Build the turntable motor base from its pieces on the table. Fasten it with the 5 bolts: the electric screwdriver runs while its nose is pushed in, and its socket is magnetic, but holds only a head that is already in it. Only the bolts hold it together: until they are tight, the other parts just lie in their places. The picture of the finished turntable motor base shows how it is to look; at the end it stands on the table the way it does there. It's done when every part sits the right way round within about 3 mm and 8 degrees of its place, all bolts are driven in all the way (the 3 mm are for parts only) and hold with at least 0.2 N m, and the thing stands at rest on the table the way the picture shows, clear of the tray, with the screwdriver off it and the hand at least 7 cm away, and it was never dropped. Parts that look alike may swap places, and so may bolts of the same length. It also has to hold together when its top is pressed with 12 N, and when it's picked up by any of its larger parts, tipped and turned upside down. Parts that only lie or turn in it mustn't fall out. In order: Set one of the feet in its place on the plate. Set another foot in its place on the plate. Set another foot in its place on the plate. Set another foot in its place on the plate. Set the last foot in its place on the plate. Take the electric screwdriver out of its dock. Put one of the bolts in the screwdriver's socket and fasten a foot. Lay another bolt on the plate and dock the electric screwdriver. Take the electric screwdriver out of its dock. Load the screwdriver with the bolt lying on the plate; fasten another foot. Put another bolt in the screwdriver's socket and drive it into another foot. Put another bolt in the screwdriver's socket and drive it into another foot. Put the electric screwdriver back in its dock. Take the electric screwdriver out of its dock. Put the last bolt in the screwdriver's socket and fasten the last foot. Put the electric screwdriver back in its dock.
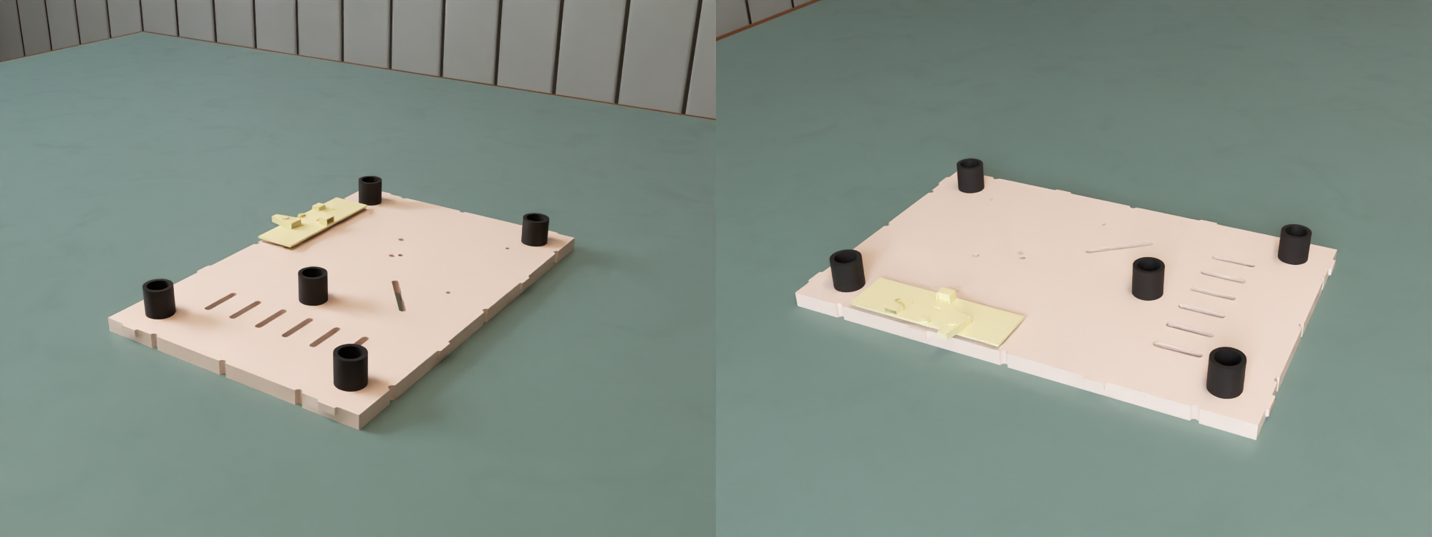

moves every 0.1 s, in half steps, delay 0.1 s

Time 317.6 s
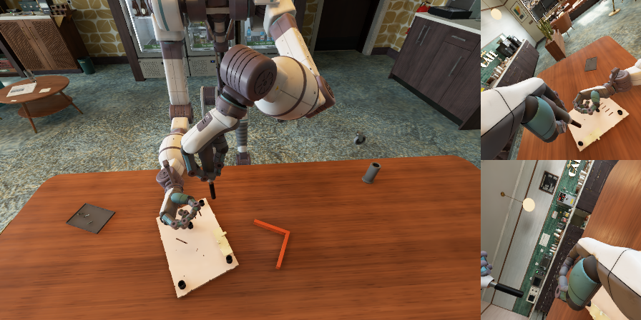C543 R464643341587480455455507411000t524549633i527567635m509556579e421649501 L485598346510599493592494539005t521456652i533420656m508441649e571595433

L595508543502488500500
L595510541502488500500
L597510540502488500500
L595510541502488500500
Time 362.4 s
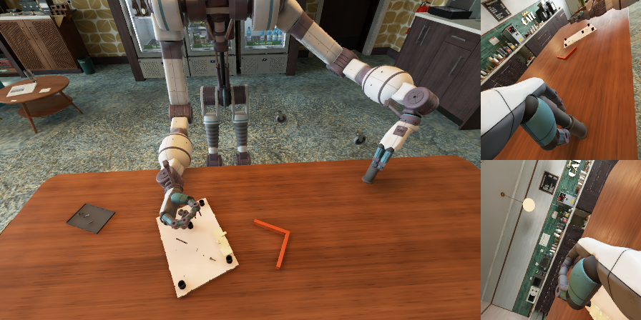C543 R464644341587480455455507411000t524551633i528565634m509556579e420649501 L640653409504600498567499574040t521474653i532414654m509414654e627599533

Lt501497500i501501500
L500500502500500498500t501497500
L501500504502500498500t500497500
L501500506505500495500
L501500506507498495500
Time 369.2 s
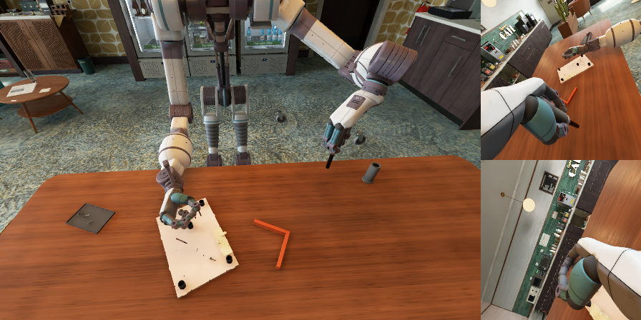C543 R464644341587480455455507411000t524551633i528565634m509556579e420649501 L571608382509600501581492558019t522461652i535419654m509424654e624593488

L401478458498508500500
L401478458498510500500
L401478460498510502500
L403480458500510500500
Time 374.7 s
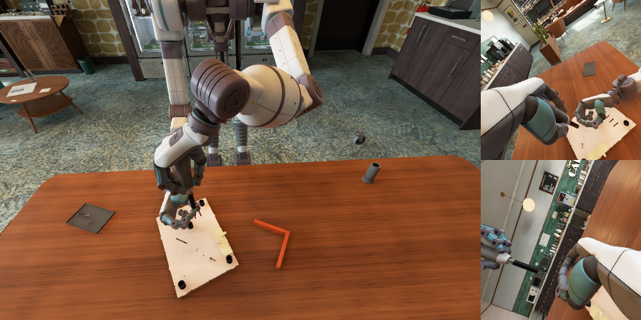C543 R464644341587480455455507411000t524551633i528565634m509556579e420649501 L466601338509600498595492531018t521461652i535419654m508425654e552588424

hold
hold
hold
Lt503470488
Li496522492
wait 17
Lm500511495
hold
hold
hold
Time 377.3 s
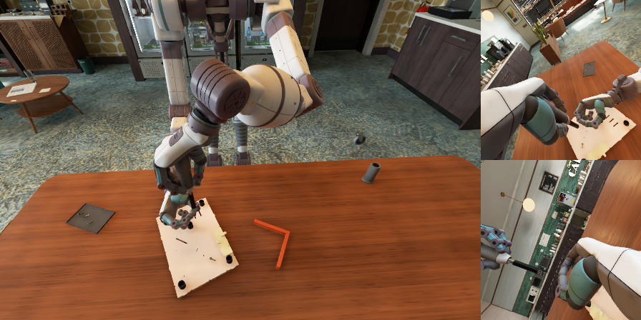C543 R464644341587480455455507411000t524551633i528565634m509556579e420649501 L466601338509600498595492531018t521461652i534419654m508425654e552588424

Li496523492
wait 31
Li497523491
hold
hold
Lm500511496
hold
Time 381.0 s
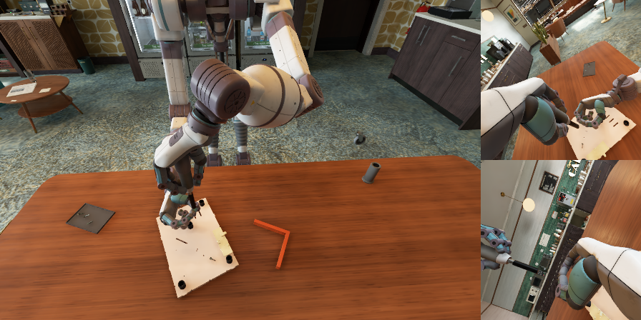C543 R464644341587480455455507411000t524551633i528565634m509556579e420649501 L466601338509600498595492531018t521461652i534420654m508425654e552588424

hold
Lt504470488
hold
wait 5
Lt505470488
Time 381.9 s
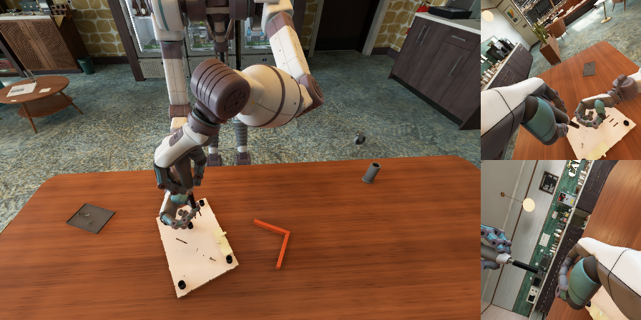C543 R464644341587480455455507411000t524551633i528565634m509556579e420649501 L466601338509600498595492531018t521461652i535420654m508425655e552588424

hold
Li496523491
hold
hold
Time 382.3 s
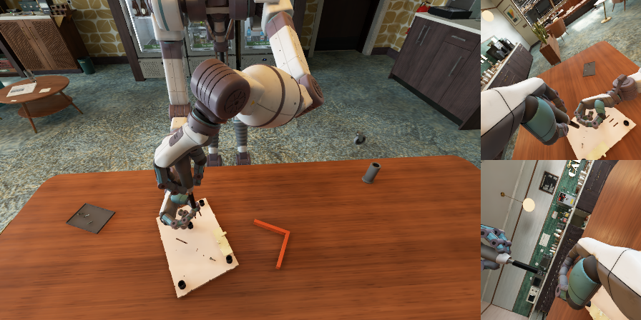C543 R464644341587480455455507411000t524551633i528565634m509556579e420649501 L466601338509600498595492531018t522461652i535420654m508425655e552588424

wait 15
Lm500510496
Lt503470488
hold
hold
hold
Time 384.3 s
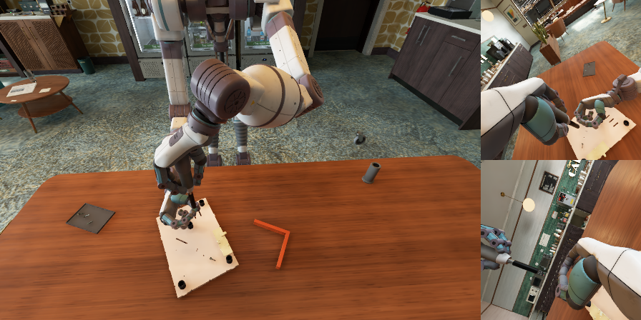C543 R464644341587480455455507411000t524551633i528565634m509556579e420649501 L466601338509600498595492531018t522461652i535420654m509425655e552588424

hold
hold
hold
hold
Li496524491
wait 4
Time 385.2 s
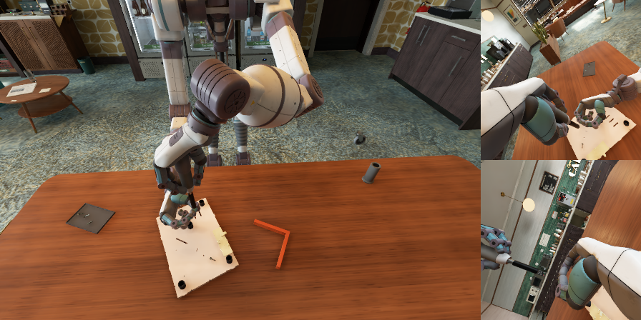C543 R464644341587480455455507411000t524551633i528565634m509556579e420649501 L466601338509600498595492531018t522461652i535420654m509425655e552588424

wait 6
Li495524491
hold
hold
hold
Lt504470488
hold
hold
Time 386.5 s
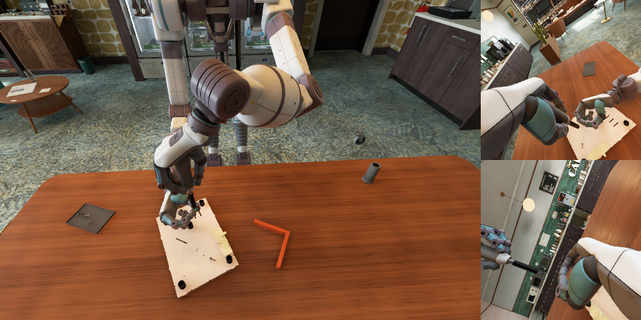C543 R464644341587480455455507411000t524551633i528565634m509556579e420649501 L466601338509600498595492531019t522461652i534420654m509425655e552588424

hold
hold
hold
hold
hold
hold
hold
hold
hold
hold
hold
hold
hold
hold
hold
hold
hold
hold
hold
hold
hold
Lt503470489
hold
hold
hold
hold
Lm500509496
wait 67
R494500503t501507496i501494497 L506498501
R481500511t501501498i500500499m500499505 L523498503500496500500
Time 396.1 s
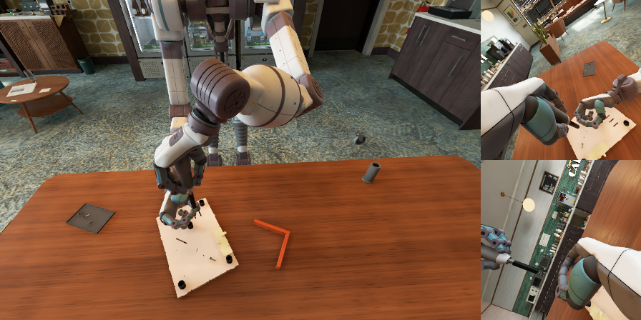C543 R463644341587480455455507411000t524551633i528565634m509556579e420649501 L466601338509600498595492531019t522462652i534420654m509425655e552588424

R466500517500498502500t500493500i499507501m500500507 L545498504500492500500
R453500521501494508500t500490501i498510501m500498510 L572498508500488500500
R456498517500490516500i498509501m499499510 L590496509502486500500
R475500506500484524500 L602498509502486500500
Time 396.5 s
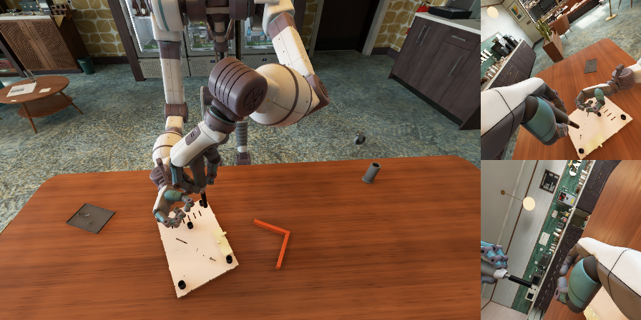C543 R456644344589483457457506410000t524544633i527573635m509554588e413649504 L477601339509600499593492537019t522462652i534420654m509425655e558590426

R497502494500480528500m500500503 L604498507502484500500
R508500487500478530500 L606502507502484500500
R510502486503478532500e397460442 L608500506502484500500
R508502485501480532500 L606498509500484500500
